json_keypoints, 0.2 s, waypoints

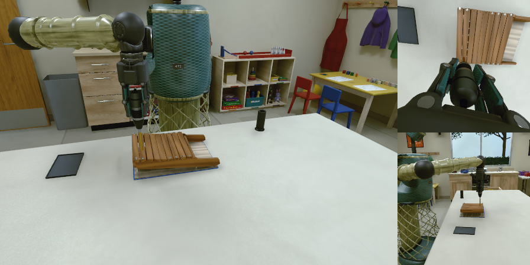R 739 -129 241, 0 0 -100, 4 100 0, 35. Base. Camera 1463 4 517, -89 8 -45, 8 100 2
{"arm": {"points": [738.6, -129.9, 361.1, 737.5, -157.1, 241.0, 739.9, -101.9, 241.2]}, "base": [0.0, 0.0, 0.000]}

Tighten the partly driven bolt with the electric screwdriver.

{"arm": {"points": [725.7, -132.6, 362.8, 731.3, -154.1, 242.7, 719.9, -110.2, 242.9]}}
